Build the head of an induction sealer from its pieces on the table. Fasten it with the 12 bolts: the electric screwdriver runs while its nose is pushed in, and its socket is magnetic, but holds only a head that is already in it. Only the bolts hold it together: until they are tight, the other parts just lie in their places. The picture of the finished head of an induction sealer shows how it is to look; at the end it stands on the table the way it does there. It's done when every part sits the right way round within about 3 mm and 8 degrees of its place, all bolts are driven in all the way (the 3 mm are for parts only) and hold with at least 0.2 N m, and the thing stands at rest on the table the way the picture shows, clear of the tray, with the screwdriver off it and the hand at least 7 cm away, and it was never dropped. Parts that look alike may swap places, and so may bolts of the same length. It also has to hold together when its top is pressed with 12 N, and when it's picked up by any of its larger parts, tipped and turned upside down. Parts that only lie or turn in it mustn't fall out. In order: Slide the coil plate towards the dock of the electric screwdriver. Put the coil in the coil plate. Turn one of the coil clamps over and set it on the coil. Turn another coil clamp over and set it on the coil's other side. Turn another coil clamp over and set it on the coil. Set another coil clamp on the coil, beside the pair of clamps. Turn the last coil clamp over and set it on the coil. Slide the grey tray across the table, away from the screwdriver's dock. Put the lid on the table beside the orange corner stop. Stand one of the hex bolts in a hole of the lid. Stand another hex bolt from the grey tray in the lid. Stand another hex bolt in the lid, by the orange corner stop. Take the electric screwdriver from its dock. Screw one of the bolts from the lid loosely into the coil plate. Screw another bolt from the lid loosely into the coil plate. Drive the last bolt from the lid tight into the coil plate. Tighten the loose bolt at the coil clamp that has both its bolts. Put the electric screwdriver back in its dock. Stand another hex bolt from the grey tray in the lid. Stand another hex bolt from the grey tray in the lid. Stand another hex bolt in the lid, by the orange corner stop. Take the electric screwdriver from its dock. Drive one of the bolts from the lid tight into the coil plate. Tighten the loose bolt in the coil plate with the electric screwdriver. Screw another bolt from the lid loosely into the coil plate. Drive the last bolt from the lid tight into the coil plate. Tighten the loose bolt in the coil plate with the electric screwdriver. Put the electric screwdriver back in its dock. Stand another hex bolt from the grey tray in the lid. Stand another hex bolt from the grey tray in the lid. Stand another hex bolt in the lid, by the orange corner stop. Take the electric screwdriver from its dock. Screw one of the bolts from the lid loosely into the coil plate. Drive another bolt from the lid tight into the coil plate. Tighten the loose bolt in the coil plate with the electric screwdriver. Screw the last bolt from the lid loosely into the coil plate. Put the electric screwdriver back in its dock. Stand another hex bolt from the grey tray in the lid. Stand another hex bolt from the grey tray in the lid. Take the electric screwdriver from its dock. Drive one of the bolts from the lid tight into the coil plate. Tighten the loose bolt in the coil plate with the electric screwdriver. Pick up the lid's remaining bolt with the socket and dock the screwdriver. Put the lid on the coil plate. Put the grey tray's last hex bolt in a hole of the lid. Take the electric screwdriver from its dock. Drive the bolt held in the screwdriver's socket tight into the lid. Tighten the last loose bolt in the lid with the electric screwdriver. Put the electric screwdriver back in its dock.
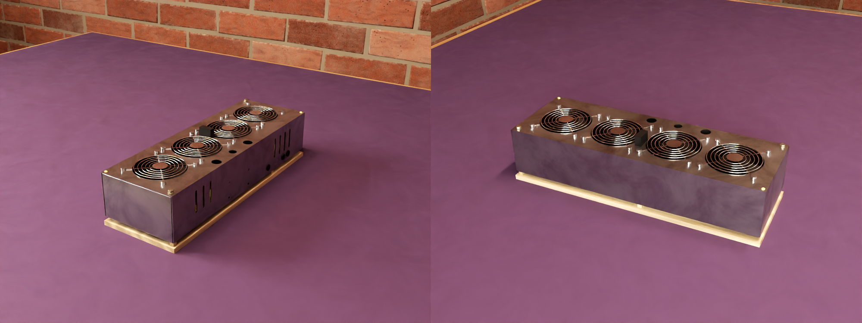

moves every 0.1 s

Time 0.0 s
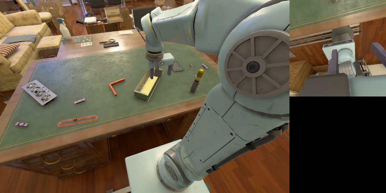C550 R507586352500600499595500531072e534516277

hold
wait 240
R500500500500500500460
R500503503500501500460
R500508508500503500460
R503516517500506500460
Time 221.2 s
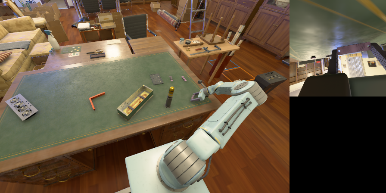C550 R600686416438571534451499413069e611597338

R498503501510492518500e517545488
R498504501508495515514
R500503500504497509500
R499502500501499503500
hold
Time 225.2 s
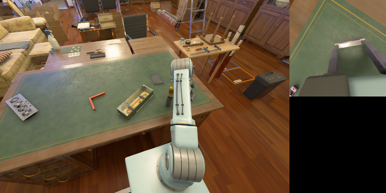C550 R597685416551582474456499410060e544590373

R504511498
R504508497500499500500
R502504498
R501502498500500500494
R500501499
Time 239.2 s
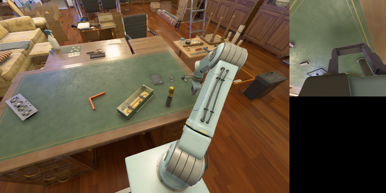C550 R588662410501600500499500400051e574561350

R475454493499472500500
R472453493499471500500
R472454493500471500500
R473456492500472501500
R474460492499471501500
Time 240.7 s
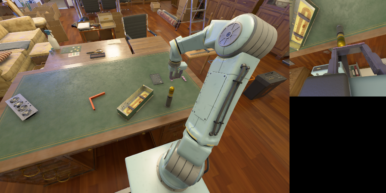C550 R540624397500600499597500523051e561534328

R467504489500465500500e499501503
R467506490500464500500
R468506490500464500500
R466507489500464500500
R466508490500464500500
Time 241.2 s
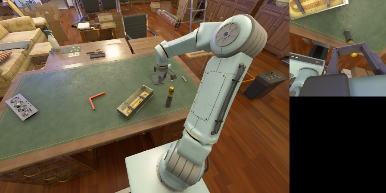C550 R520627390500600499555500584051e559536330

R467509491500464500500
R468513492500465501500e498511516
R467521491500465501500
R469530491500465500500
R469537489500465500500
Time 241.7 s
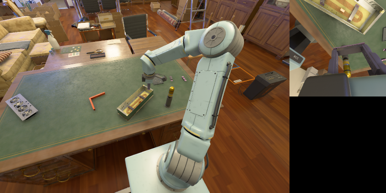C550 R502639385501600499490501600051e555542340

R469540488500465500500e488525530
R468541490500465500500
R467540492500466500500
R469539493501467501500
R473537493501470501500
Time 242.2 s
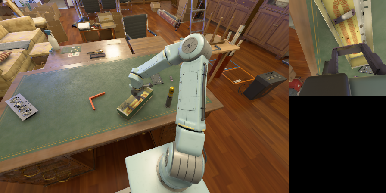C550 R485661380501600499432501573051e545557356

R481527494500479500500
R488517497500487500500e491515511
R495507499
hold
R500499500500500500500
hold
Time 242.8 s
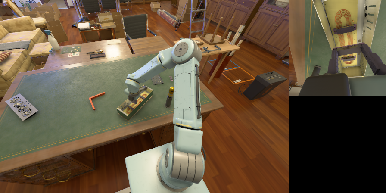C550 R481667379501600499420501561051e540564362

R500500500
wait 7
R500503500
R500508500
R500516500
R500525500
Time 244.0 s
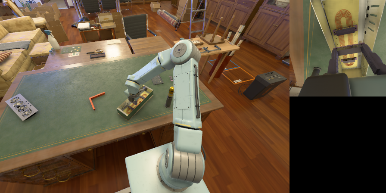C550 R481671379501600499421501561051e539566363

R500528500
R501525499
R501517498
R501510499
R500505500e502506503
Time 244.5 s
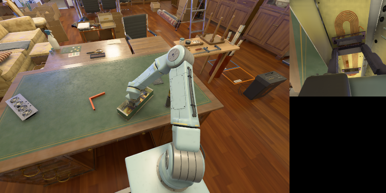C550 R481682378501600499421501561051e536573367

hold
hold
R500500500
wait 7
R500501500
R500503499
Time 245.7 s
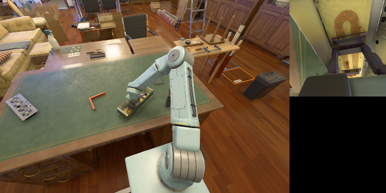C550 R481683378501600499421501561051e537574367

R500504500
R500503500
R501503500
hold
hold
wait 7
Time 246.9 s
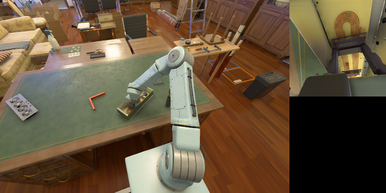C550 R481684378500600500420500561051e537574368

R500502501
hold
R501502500
hold
R502503499
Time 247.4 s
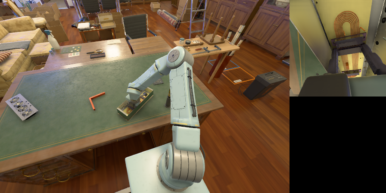C550 R481684378500600500420500561051e537574368

hold
R501502499
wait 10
R500502500
R499502501
R499503501
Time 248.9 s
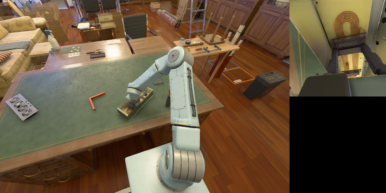C550 R481684378500600500421500561051e536574368

R500503500
R501502499
R502501498
hold
R500501499
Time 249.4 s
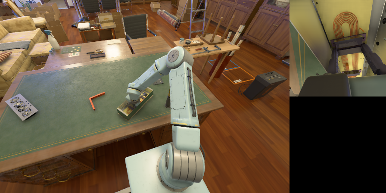C550 R481684378500600500421500561051e536574368

hold
hold
R500502500
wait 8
R499502501
hold
R500501500
hold
R502500499
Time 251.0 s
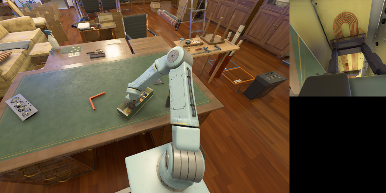C550 R481684378500600500421500561051e536574368

hold
hold
R499501500
hold
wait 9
R498500502
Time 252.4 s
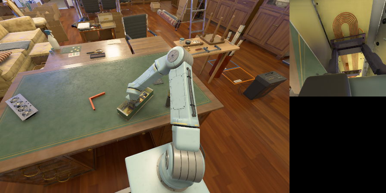C550 R481684378501600499421501561051e536574368

hold
R500501501
R502501499
hold
R502501499
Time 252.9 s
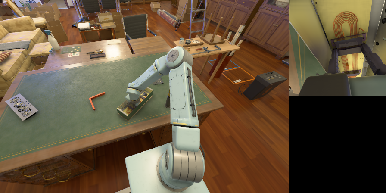C550 R481684378500600500421501561051e536574368

R501501500
R500501500
hold
R499501501
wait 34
R500501500500500500514
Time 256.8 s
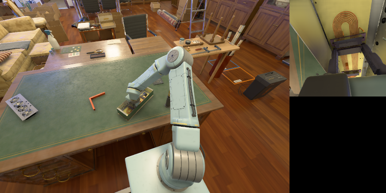C550 R481684378500600500421501561051e536574368

R500501500500500500510
hold
hold
hold
hold
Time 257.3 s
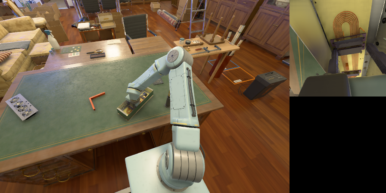C550 R481684378500600500421501561063e536574368

hold
hold
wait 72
R500497499
R501493499
R501484500
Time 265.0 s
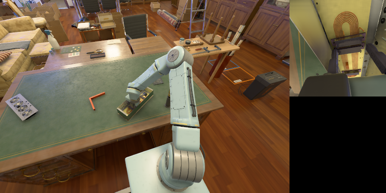C550 R481683378500600500420501561062e536573367

R500475501
R499472501
R498474501
R502482504500499499500e507492494
R508491510501498499500
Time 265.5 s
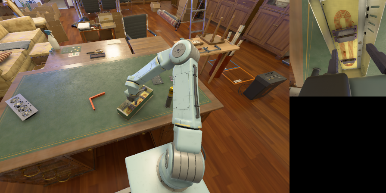C550 R481670379501600500420501560062e539565363

R517497519503496498500
R526497527505493496461
R532497534506491496500
R535498539506490496500
R537499542507490496500
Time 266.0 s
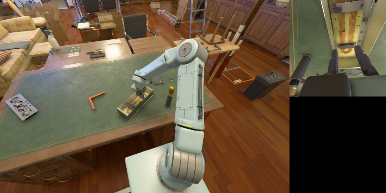C550 R495668395506599509413501549030e546564361

R538500543508490496500e518505501
R537499543508490496500
R536499541508491497500
R536498540508490497500
R538498540508490497500e519509499
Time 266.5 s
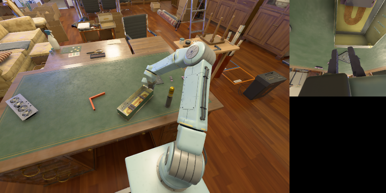C550 R515668418509597524405501532023e555567361

R537498541508490498500
R536499540508490498500
R535500540508490498500
R535502541509490499500e521520503
R536502540509491499500
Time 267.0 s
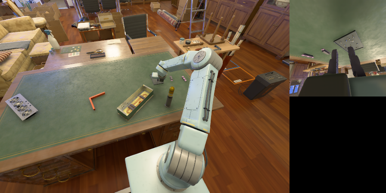C550 R534668440506592539401501514023e565574362

R535499539509491499500
R532500539508490500500
R531504540508490500500
R527512536507492500500
R523522527506494500500e514540506
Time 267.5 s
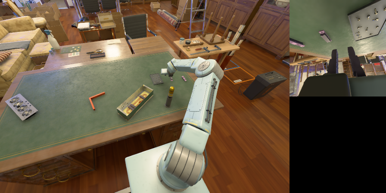C550 R551670461499585552400501497023e574590364

R517525517505495501500
R511522510503497501500
R504513505
R501505502501499500500
hold
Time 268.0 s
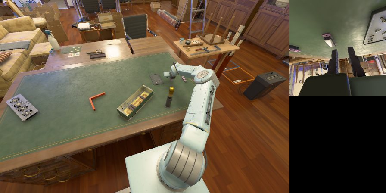C550 R557680466495583556400500491023e578603366

hold
hold
hold
B500497500
B500488500
B500479500
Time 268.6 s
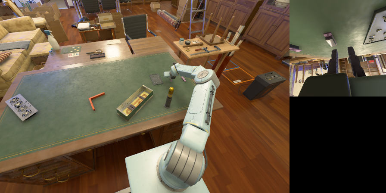C550 R557680466495582556400500491023e579603366

R501501500 B500479501
hold
hold
hold
hold
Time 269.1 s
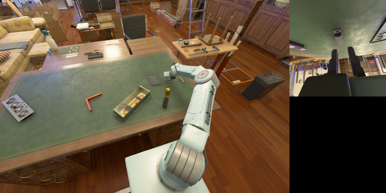C550 R556680466495582556400500491023e578603366

hold
hold
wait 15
R500505502
R500511504
R500516506
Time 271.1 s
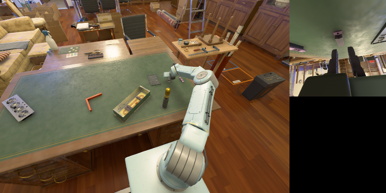C550 R556683467495583556400500491023e577605367

R501516506500501500500
R500513505
R499508503500500500494
R498504501
R498502501
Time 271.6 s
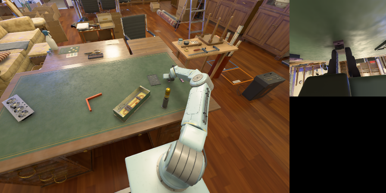C550 R556688469495583556400500492017e575611368

hold
R499501500500500500492
R499500500500500500483
hold
hold
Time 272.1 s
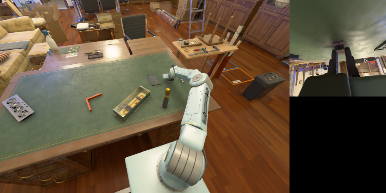C550 R556689469495583556400500492015e574611368

hold
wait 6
R500499500
R501496500
R498490499
R492481497500498500500
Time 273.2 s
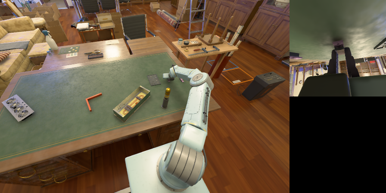C550 R555687469495583556400500492015e575610368

R482475493500496500500
R470473487500493500500
R461474483500491500500e498471495
R457474482499491500500
R456475482499491500500
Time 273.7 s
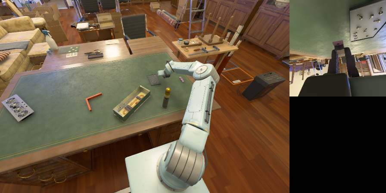C550 R542673463489582556402500480015e574594366

R453476481500490500500
R453481479500490500500e490479498
R451487477500489500500
R450493476500489500500
R450497477500489500500
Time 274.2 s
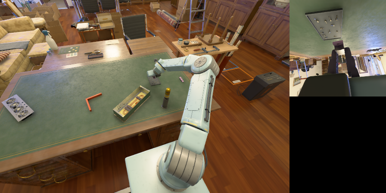C550 R516663452479582553407501462015e566582365

R449498477499489500500e483494504
R450499477499489500500
R449500477500489501500
R449500479500489501500
R448502479500489500500e476502507
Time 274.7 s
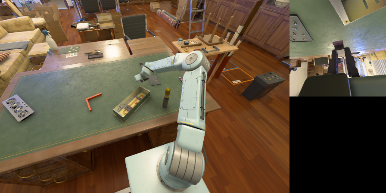C550 R486663438467583546419500442015e555579367

R449504479500489500500
R450508478500489500500
R453512478500489500500e474509507
R455517478500490500500
R455522478500490500500
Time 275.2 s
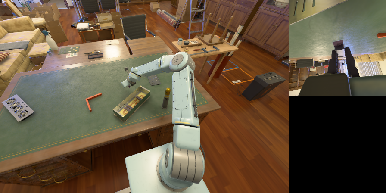C550 R459668426459583539432500427015e540583371

R455524479500490500500e471520508
R457525479500490500500
R461525481500491501500
R468524486500493500500e477522505
R478523491500495500500
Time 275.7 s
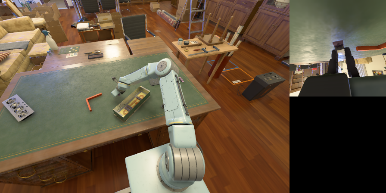C550 R438682415453583531445500416015e525595374

R489518496
R497514499
R499508500
R500505499
hold
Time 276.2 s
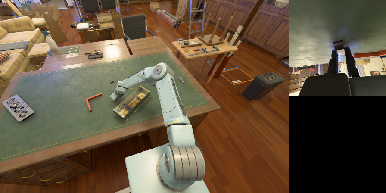C550 R434689414452582530447500415015e522600375

hold
hold
hold
R500501500500500500514
R500501500500500500506
hold
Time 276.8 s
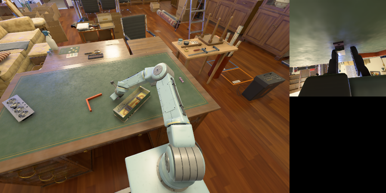C550 R434690414452582530447500415025e522601375

hold
hold
hold
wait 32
R500500501
R501499501
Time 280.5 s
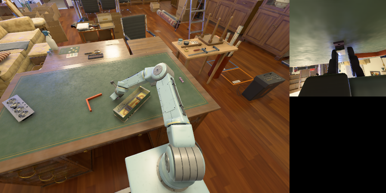C550 R434689414452582530447500415021e522601375

R501497502
R501493502
R501490501500501499500
R502489500499504499500
R502490499497511497500
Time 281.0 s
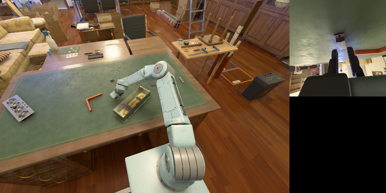C550 R435686415454583531445500417021e522597375

R503493498495519494538e486488495
R504496497493526492500
R506498497491531492500
R506498496489534493500
R505498495488535494500e478499495
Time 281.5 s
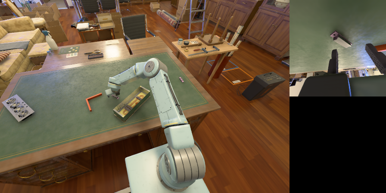C550 R438683413485593533409500460059e511591371

R505498494487534495500
R505498493486534497500
R504498493487534499500
R504497494487534500500e494509500
R503497494487533502500
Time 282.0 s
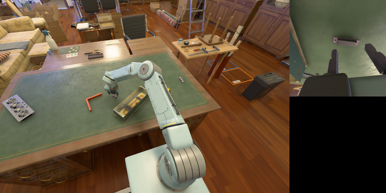C550 R441681409504599512403501523059e504593370

R503498495488530504500
R501499496491523503500
R500500497495515502500
R500500498498508502500
hold
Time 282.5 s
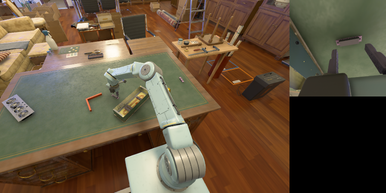C550 R441680408501600499415501553059e505596371

hold
hold
hold
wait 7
R500502500
R499508500
